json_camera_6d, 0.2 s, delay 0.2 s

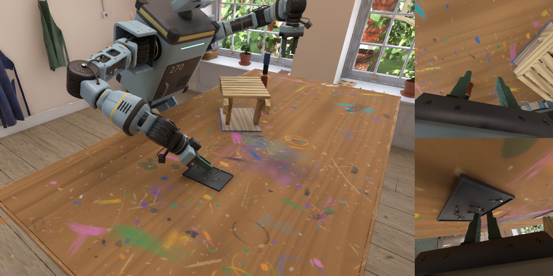R 0 94 907, 68 54 50, -23 -49 84, 14. L 400 -427 1309, -2 87 49, -91 19 -37, 52. Base. Camera 563, 2 -86 -50
{"right": {"position": [0.000, 0.094, 0.907], "rotation": [-0.700, 0.682, 0.212, -0.226, -0.492, 0.841], "gripper": 0.014}, "left": {"position": [0.400, -0.427, 1.309], "rotation": [0.420, 0.457, -0.784, -0.907, 0.192, -0.374], "gripper": 0.052}, "base": [0.000, 0.000, 0.000]}

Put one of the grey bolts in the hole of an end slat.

{"right": {"position": [-0.001, 0.099, 0.910], "rotation": [-0.699, 0.683, 0.211, -0.226, -0.491, 0.841], "gripper": 0.014}, "left": {"position": [0.400, -0.427, 1.309], "rotation": [0.420, 0.457, -0.784, -0.907, 0.192, -0.374], "gripper": 0.052}, "base": [0.000, 0.000, 0.000]}
